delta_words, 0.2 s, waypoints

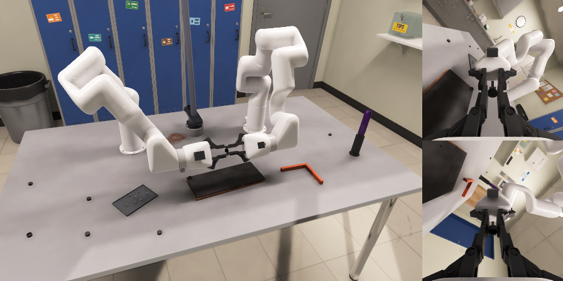R 53 657 956, 95 0 32, -18 -82 54, 24. L 101 656 972, -95 0 -31, -18 -82 54, 16. Camera 816, 1 54 84, 100 -2 0

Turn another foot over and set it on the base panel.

R away 1 close 15 L left 1 tipaway 0 close 6
